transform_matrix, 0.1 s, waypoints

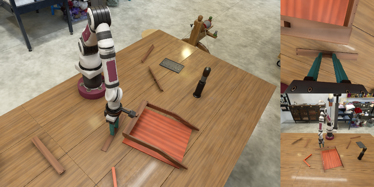R 294 -118 19, 0 0 -100, 34 -94 0, 34. Camera 682 -484 829, -41 56 -72, 75 65 8
matrix: 0.940 0.340 0.003 0.294 0.340 -0.940 -0.001 -0.118 0.003 0.001 -1.000 0.019; gripper: 0.034

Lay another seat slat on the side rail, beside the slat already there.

matrix: 0.943 0.334 0.001 0.295 0.334 -0.943 0.001 -0.118 0.001 0.000 -1.000 0.020; gripper: 0.009
